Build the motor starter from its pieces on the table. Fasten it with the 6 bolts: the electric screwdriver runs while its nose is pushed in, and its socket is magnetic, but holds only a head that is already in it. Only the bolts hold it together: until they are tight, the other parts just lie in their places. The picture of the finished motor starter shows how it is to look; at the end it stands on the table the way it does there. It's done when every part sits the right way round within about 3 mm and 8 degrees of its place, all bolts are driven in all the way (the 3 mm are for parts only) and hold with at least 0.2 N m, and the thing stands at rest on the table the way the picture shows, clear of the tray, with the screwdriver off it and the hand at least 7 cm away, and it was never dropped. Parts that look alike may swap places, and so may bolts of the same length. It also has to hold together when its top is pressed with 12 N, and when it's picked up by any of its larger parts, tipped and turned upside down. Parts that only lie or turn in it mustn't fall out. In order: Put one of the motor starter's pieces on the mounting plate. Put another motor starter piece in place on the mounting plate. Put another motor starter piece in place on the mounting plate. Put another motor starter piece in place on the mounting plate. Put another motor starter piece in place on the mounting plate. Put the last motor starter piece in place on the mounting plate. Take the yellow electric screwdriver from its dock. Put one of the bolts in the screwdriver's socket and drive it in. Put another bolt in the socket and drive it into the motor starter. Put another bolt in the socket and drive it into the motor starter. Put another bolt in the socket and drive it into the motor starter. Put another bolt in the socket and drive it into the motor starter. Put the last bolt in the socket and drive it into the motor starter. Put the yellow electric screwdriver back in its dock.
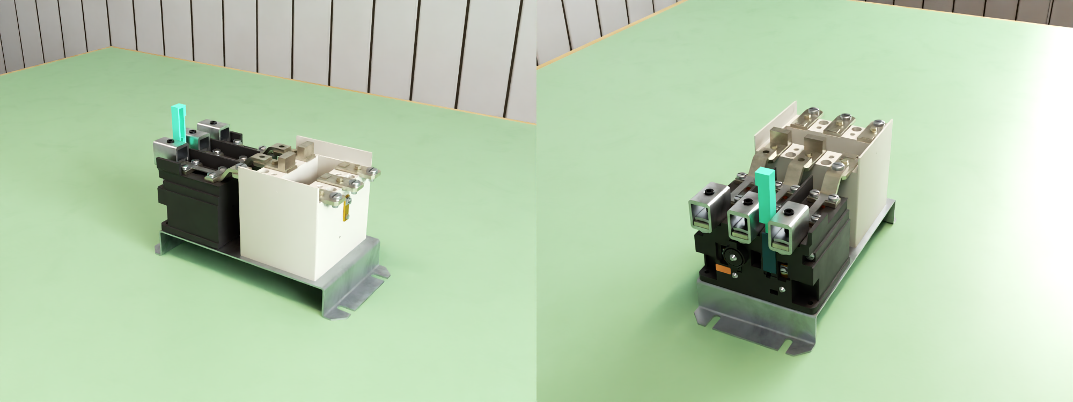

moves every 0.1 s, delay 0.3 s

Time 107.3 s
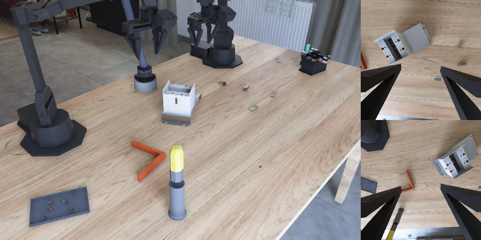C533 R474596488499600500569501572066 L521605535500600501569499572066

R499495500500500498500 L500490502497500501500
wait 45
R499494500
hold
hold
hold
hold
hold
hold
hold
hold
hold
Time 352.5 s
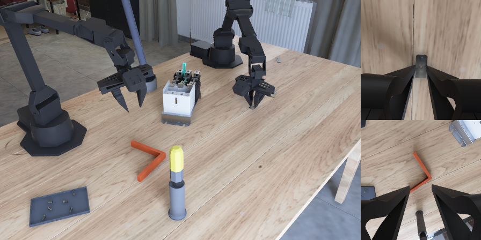C533 R470622455521597512587476543036 L570663525507599509570502428016

R570485523538526488500 L481458474484477536500
R570484523540526490506 L479466473487475538500
R570483522541525493500 L478467472489475540500
R569482522542524495504 L479466472491476541500
R568482522542522496500 L480467472492477542500
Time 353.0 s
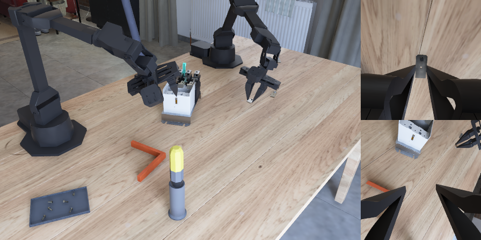C533 R496619465545578544588453493056 L563654519466594493581525447016

R566483522543521497500 L481468472494478543500
R565483521542520499500 L482467472496478544500
R562484520541518500500 L483465472497479544500
R556486520534515500500 L483463472498480545500
R548490519527511500500 L483461471498481545500
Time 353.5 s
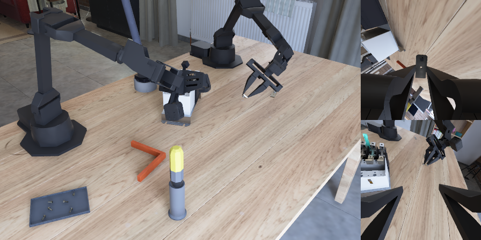C533 R518615472562549562578467447060 L555644509430566471572561465016

R537492517518507500500 L483460471498482545500
R526493514510504499500 L483460472499483545500
R516492510 L484460474499485544500
L487462476499487542500
L492468480499489534500
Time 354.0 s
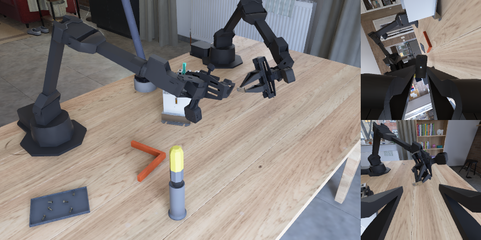C533 R538614480572525565568496427060 L548631498416512448527594479016

L496475486500492526500
L499482491500495517500
L500487496
L500486499498498504500
L500482500496499501500
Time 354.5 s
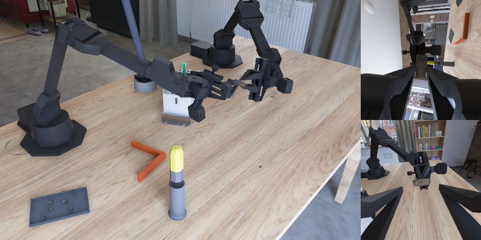C533 R539615481572524565567497426060 L545621490426480436490598481016

L499480501
R503491500
L499480501
hold
hold
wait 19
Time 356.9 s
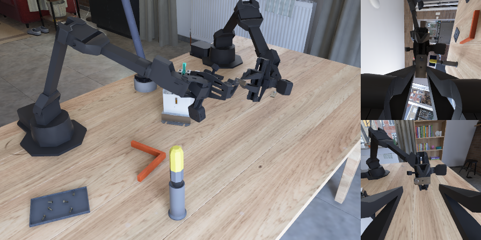C533 R539615481572524565567497426060 L545620490428476435485597481016

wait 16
R504491502
R507491504500500497496
R511493507
R516496511499500498496
R518497514
R519497515499499498500
R516496514
R513495510
hold
